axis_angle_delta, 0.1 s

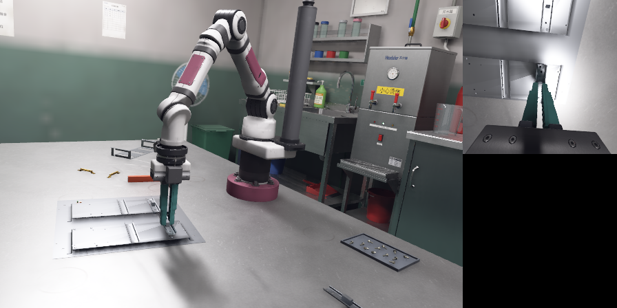R 379 168 37, 0 0 -100, -98 17 0, 7. Camera 711 862 376, -57 -79 -22, -82 56 10

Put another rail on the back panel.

position: 0.0 0.0 -0.4; gripper: 0.4
